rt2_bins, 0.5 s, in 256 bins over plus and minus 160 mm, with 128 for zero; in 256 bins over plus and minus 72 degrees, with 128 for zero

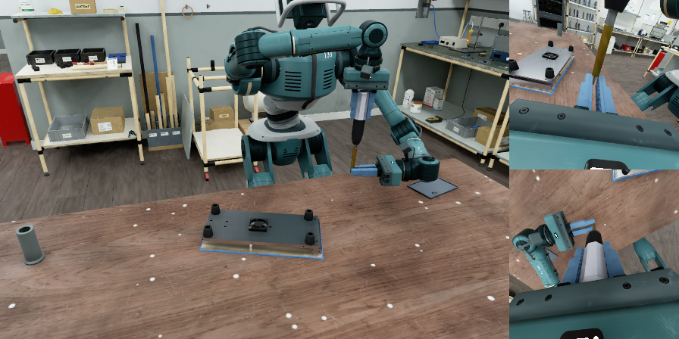R 434 14 313, 0 0 -100, -35 -94 0, 29. L 435 23 135, -35 -93 -6, -94 35 0, 8. Base. Camera 1293 -551 656, -85 26 -47, 29 96 1

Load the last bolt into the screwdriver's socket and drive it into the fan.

0 131 113 126 128 128 128 255 134 145 128 128 128 128 223 128 128 128
